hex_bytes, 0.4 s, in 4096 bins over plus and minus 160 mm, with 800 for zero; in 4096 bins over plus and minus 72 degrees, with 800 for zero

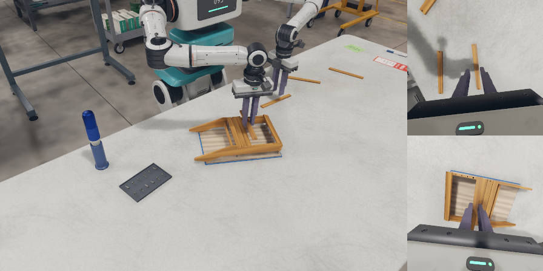R 157 707 944, -2 100 1, -98 -1 -18, 16. L 321 756 1236, 0 100 1, 59 1 -81, 31. Base. Camera 809, 0 63 77, 100 0 0

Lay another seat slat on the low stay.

8107BD83A7FC809832E677CE81C85B7FC7FF82FC87800800800
